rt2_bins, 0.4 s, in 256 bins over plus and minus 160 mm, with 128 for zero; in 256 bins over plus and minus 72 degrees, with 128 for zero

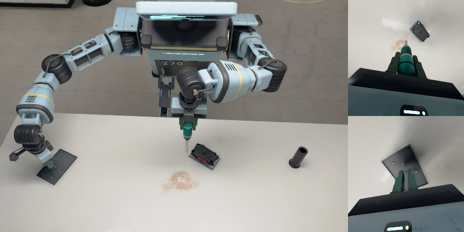R 575 -535 50, 0 0 -100, -64 -77 0, 10. L 528 28 284, 1 0 -100, 0 100 0, 32. Base. Camera 1127 16 1073, -63 -4 -78, -6 100 0

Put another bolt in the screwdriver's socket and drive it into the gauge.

0 129 128 107 128 128 128 231 128 128 128 128 128 128 255 128 128 128
